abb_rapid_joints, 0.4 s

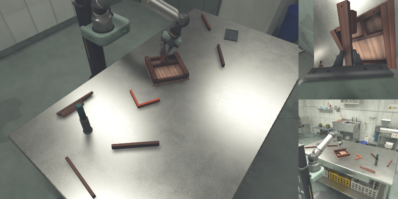R joints 16 51 36 71 -42 89 -102, 617 -29 121, -27 -33 -90, 75 51 -41, 29. Torso joints 430. Base. Camera 1244 -930 933, -42 51 -75, 77 64 0
MoveAbsJ [15.6,51.0,35.7,71.3,-41.6,88.9,-101.5], vmax, fine, tool0;
g_MoveTo 28.7;
Set_torso [430.0];
Set_base [0.0,0.0,0.0];

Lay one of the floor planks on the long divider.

MoveAbsJ [15.5,52.5,33.8,72.3,-50.6,87.0,-115.0], vmax, fine, tool0;
g_MoveTo 18.9;
